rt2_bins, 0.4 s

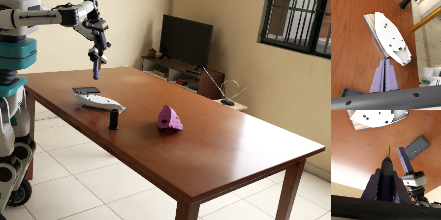R 463 195 319, 24 39 -89, -84 54 1, 29. L 429 262 123, 8 -69 -72, -51 -65 57, 2. Base. Camera 732 -1980 726, 5 95 -32, 99 -2 12

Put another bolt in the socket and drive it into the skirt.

0 129 134 123 127 127 131 217 138 111 134 88 62 98 255 128 128 128
